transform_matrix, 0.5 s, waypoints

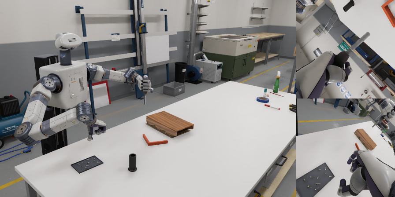R 464 -308 168, -4 3 -100, 1 100 3, 30, tips 16 16 107, 16 79 108, 6 44 74, -10 40 66, -21 39 60. L 620 146 342, 98 19 -8, -17 96 21, 0, tips 35 -64 103, 20 -38 68, 5 -36 69, -9 -30 68, -21 -28 66. Base. Camera 1168 -1323 815, -35 88 -33, 92 38 3
right matrix: -0.999 0.008 -0.037 0.464 0.007 1.000 0.025 -0.308 0.037 0.025 -0.999 0.168; gripper: 0.030; thumb: 0.016 0.016 0.107; index: 0.016 0.079 0.108; middle: 0.006 0.044 0.074; ring: -0.010 0.040 0.066; little: -0.021 0.039 0.060
left matrix: -0.115 -0.166 0.980 0.620 0.189 0.964 0.185 0.146 -0.975 0.206 -0.079 0.342; gripper: 0.000; thumb: 0.035 -0.064 0.103; index: 0.020 -0.038 0.068; middle: 0.005 -0.036 0.069; ring: -0.009 -0.030 0.068; little: -0.021 -0.028 0.066
base: 0.000 0.000 0.000

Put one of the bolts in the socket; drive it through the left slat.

right matrix: -0.797 -0.600 -0.072 0.452 -0.601 0.799 -0.008 -0.298 0.063 0.037 -0.997 0.122; middle: 0.006 0.043 0.074
left matrix: -0.119 -0.164 0.979 0.619 0.188 0.965 0.184 0.146 -0.975 0.206 -0.084 0.342; thumb: 0.034 -0.066 0.102; index: 0.019 -0.045 0.057; middle: 0.005 -0.043 0.058; ring: -0.010 -0.039 0.047; little: -0.023 -0.041 0.047
